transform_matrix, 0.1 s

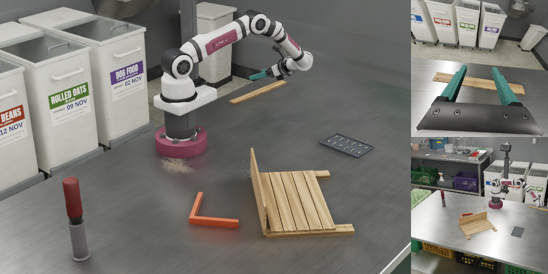R -70 502 83, -89 7 -45, 4 100 7, 60. Camera 1293 -1259 952, -61 65 -45, 74 67 -3
matrix: -0.452 0.043 -0.891 -0.070 -0.043 0.997 0.070 0.502 0.891 0.070 -0.449 0.083; gripper: 0.060

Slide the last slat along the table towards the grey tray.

matrix: -0.419 0.091 -0.903 -0.093 0.032 0.996 0.086 0.518 0.907 0.007 -0.420 0.055
